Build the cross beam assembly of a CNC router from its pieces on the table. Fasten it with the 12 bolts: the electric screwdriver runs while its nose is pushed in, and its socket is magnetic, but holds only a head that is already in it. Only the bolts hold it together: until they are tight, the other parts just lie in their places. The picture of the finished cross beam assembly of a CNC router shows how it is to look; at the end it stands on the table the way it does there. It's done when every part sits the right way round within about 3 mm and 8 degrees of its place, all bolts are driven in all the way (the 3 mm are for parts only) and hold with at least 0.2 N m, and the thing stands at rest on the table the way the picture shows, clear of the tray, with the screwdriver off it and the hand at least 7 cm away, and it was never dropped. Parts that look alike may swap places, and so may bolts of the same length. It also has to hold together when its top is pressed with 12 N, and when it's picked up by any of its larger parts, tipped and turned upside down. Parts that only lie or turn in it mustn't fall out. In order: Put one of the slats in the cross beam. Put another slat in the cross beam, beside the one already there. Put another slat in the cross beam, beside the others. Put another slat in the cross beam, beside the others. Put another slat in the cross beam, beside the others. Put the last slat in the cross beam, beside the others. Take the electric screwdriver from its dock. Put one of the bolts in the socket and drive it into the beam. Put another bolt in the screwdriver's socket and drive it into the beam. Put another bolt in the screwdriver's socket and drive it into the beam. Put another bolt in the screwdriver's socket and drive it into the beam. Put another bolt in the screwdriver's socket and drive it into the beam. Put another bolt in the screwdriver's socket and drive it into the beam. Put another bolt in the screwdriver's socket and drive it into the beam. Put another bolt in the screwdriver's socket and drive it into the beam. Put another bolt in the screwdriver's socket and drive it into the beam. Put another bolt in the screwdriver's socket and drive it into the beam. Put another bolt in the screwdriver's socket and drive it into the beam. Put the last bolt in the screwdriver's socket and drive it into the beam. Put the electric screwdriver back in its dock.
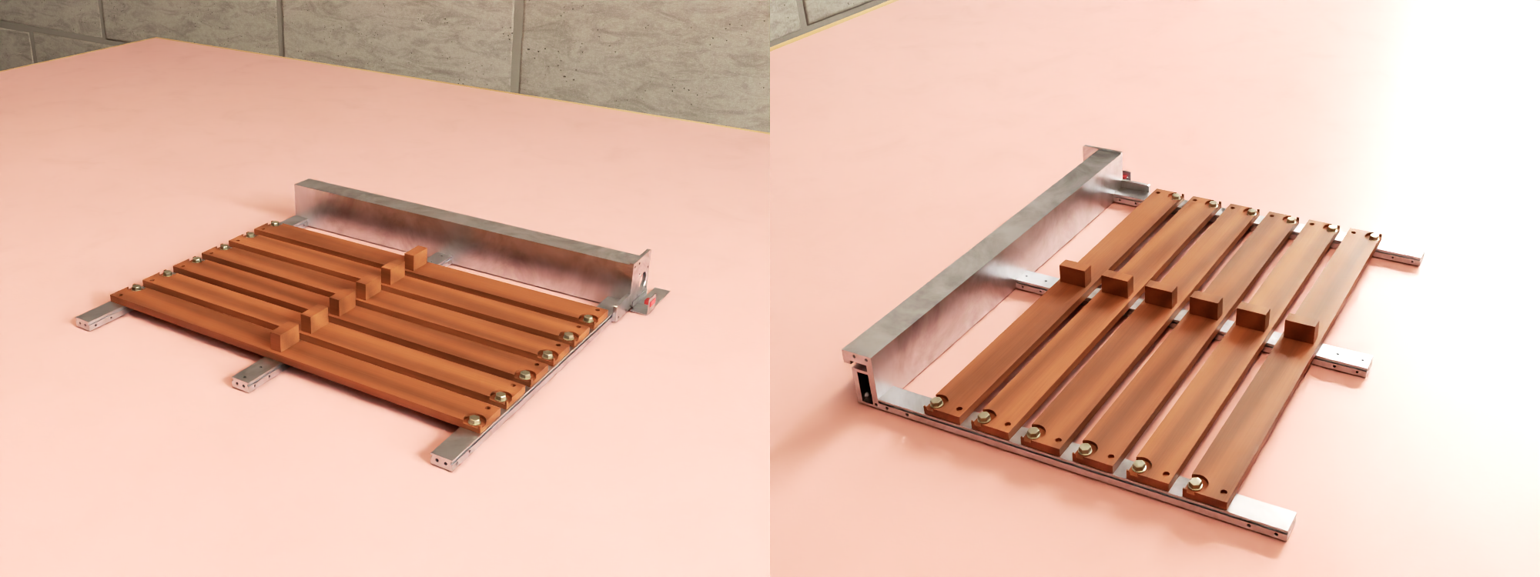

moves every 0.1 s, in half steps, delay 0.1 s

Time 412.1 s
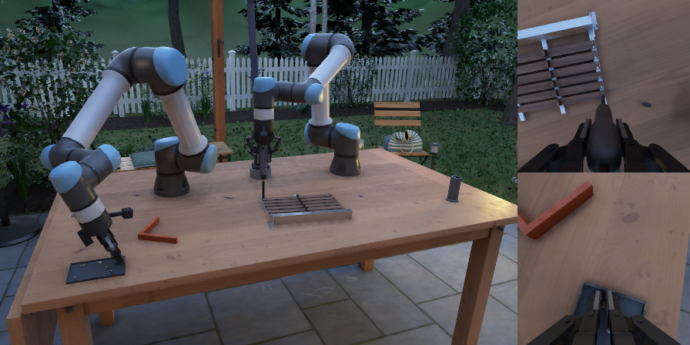C519 R404650490528594520559499419007 L506612609500600498400500500034

hold
R500504500500500500492
hold
L500510500
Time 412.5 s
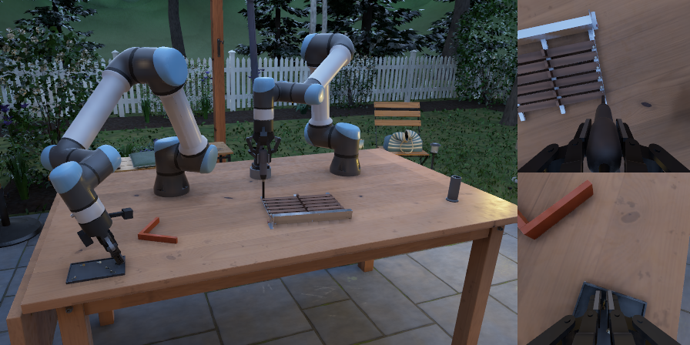C519 R404651490528594520559499419007 L506612609500600498400500500034

hold
hold
hold
L501510502
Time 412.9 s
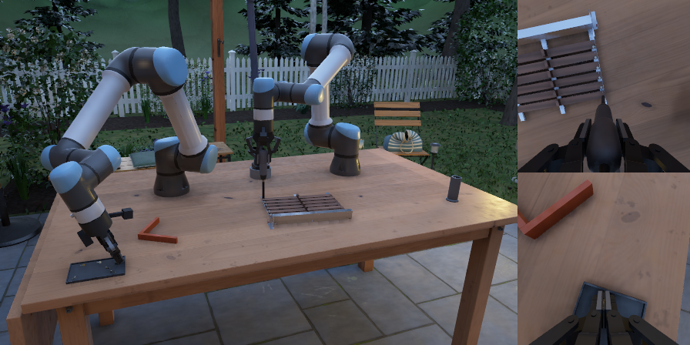C519 R404651490528594520559499419001 L506612609501600498400501500034

hold
hold
L500510500
hold
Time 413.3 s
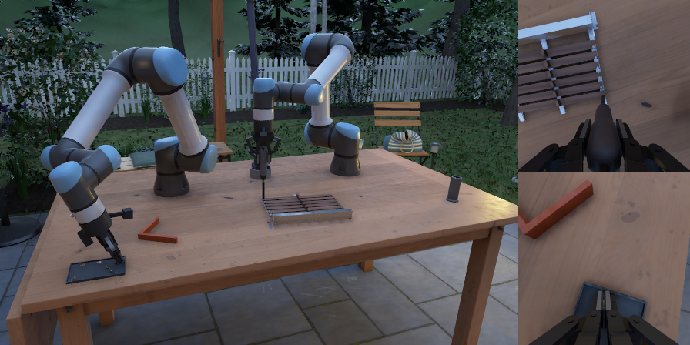C519 R404651490528594520559499419001 L506613609500600497400500500034

R500502500 L500510500
R502498501
R502490501
R500480500 L499512502
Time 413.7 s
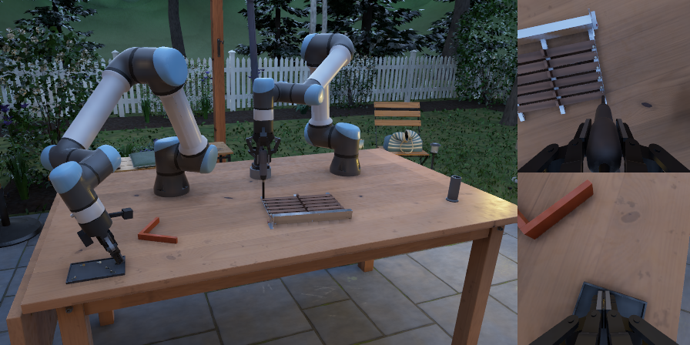C519 R404651490528594520559499419001 L506613609501600498400501500034

R500474500
R500478500
R500486500
hold
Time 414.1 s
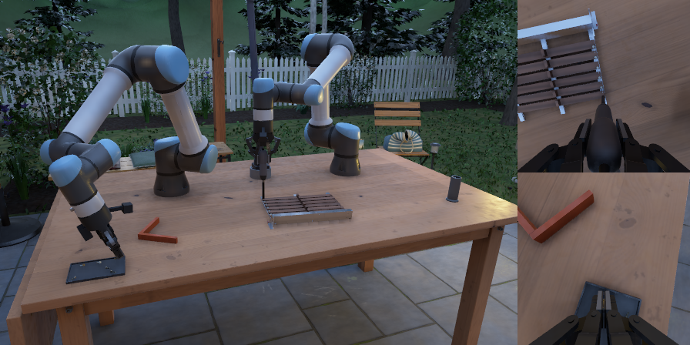C519 R404646490528594520559499419001 L506613609501600497400501500034

hold
hold
hold
hold
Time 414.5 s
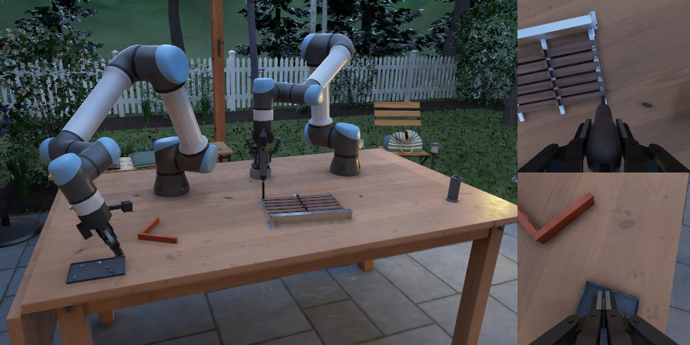C519 R404645490528594520559499419001 L506613609501600497400501500034

hold
hold
hold
hold
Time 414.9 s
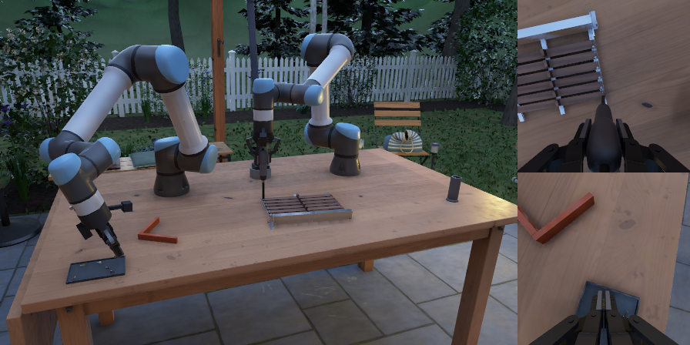C519 R404645490528594520559499419001 L506613609501600497400501500034

hold
hold
hold
hold
